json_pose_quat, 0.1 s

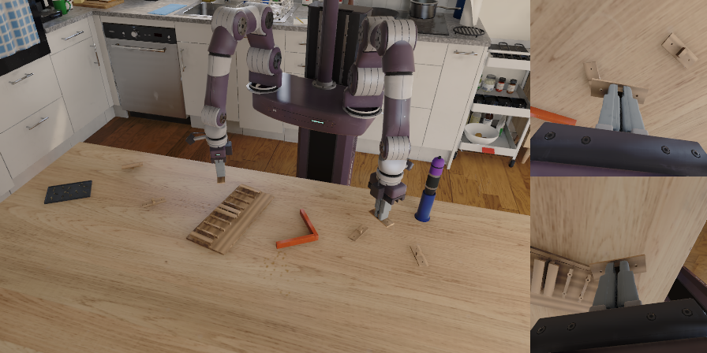R 376 -179 77, -7 -1 -100, -82 -58 6, 7. L 353 371 106, 0 1 -100, 51 86 1, 7. Base. Camera 1292 526 876, -70 -41 -58, -50 87 0
{"right": {"position": [0.376, -0.179, 0.077], "rotation": [0.020, 0.887, -0.460, -0.028], "gripper": 0.007}, "left": {"position": [0.353, 0.371, 0.106], "rotation": [0.002, -0.266, -0.964, -0.004], "gripper": 0.007}, "base": [0.000, 0.000, 0.000]}

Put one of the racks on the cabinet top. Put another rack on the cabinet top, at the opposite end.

{"right": {"position": [0.374, -0.147, 0.076], "rotation": [0.007, 0.963, -0.270, -0.022], "gripper": 0.000}, "left": {"position": [0.364, 0.320, 0.103], "rotation": [0.000, -0.266, -0.964, 0.001], "gripper": 0.000}, "base": [0.000, 0.000, -0.001]}
